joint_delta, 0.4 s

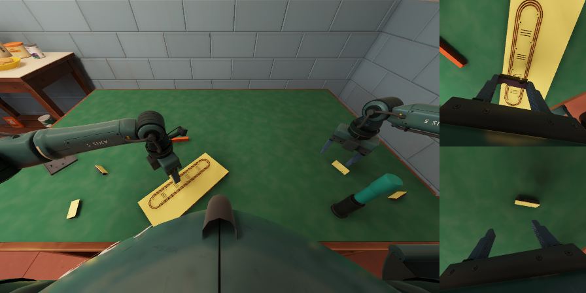R joints 104 69 -123 90 -84 70 60, 452 -442 75, 1 1 -100, -67 -74 -1, 78. L joints 73 47 -86 118 -104 88 22, 381 166 73, 0 1 -100, -75 -66 0, 58. Torso joints 346. Base. Head 0 48. Camera 108 0 513, 67 0 -74, 0 -100 0

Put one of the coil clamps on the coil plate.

R471520503420516486619500 L472452487466464483560490 E499500
